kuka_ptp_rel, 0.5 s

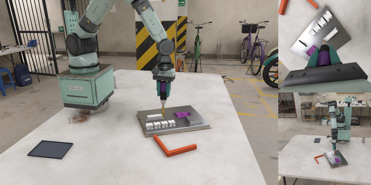R joints 22 39 21 115 -27 31 -64, 432 -72 915, -1 -1 -100, -99 12 0, 33. Camera 550 -932 1271, -25 89 -37, 97 26 -2

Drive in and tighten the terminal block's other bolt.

PTP_REL {A1 1.79, A2 -2.74, A3 1.09, A4 2.18, A5 0.89, A6 0.55, A7 -1.19}
GRIP(0.7)
